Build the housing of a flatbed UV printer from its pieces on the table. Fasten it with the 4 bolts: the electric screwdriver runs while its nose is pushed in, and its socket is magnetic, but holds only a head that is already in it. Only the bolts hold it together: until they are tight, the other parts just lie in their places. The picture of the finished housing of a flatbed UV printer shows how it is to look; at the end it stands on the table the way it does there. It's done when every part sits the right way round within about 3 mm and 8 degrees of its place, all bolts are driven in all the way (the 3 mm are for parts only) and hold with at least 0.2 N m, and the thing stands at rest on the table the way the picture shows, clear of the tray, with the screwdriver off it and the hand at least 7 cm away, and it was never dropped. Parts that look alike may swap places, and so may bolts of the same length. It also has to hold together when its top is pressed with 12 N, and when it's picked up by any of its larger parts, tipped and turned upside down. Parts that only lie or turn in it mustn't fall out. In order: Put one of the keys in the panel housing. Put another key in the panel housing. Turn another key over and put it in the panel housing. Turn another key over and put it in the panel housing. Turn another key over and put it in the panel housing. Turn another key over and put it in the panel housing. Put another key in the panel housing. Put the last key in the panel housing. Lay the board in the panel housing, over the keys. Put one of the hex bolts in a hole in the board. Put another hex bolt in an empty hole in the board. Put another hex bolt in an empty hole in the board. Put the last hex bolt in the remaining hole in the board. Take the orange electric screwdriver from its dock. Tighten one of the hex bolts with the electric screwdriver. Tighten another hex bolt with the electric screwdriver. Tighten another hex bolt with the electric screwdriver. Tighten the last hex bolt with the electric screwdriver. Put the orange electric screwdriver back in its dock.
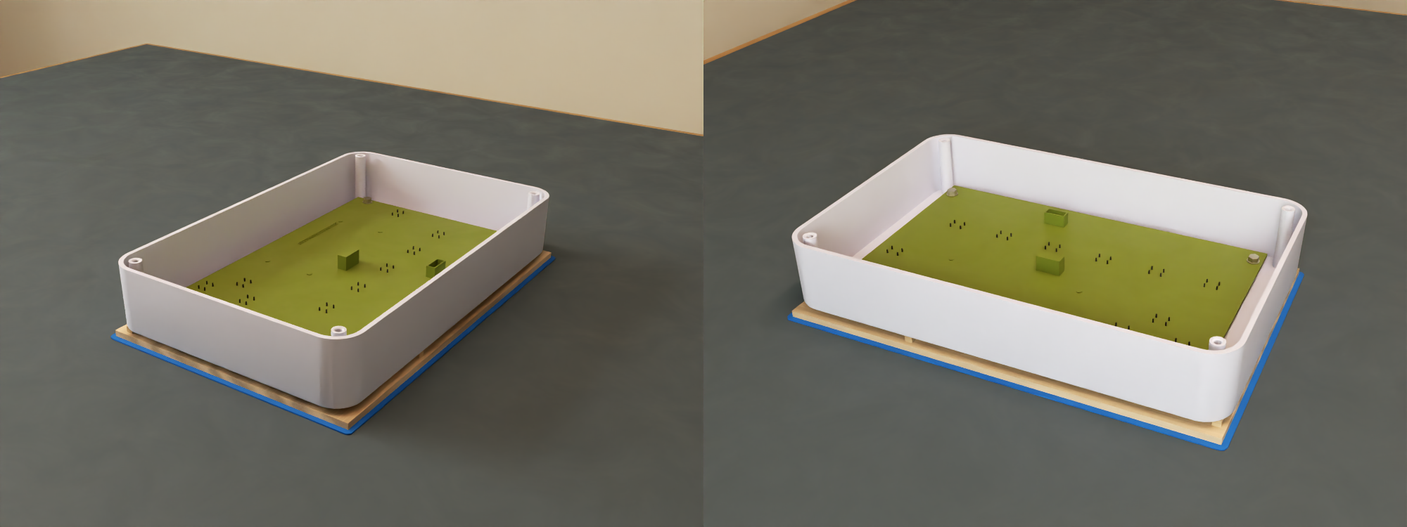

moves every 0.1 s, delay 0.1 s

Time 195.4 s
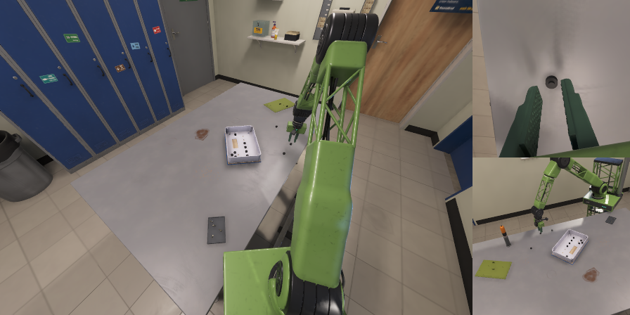C545 R595676459499600498402500522025e579521393 E496546

R499512500
R499509500
R500508500
R500507500
R500504499
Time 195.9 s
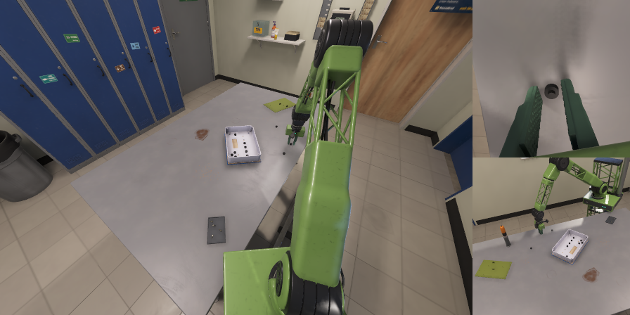C545 R595682459500600499402501522025e579524396 E496546

R500502499
hold
R500500500500500500482
hold
hold
